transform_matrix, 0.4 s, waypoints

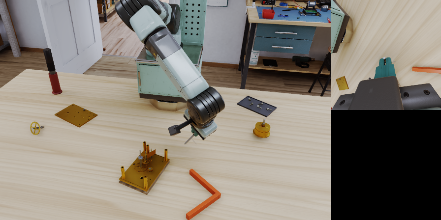R 390 157 141, -56 -10 -82, 53 72 -45, 3. Camera 1126 196 719, -81 -16 -56, -19 98 0
matrix: -0.636 0.530 -0.560 0.390 0.689 0.718 -0.103 0.157 0.348 -0.451 -0.822 0.141; gripper: 0.003

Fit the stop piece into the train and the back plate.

matrix: -0.420 0.727 -0.543 0.412 0.679 0.649 0.343 0.050 0.602 -0.225 -0.766 0.170; gripper: 0.000
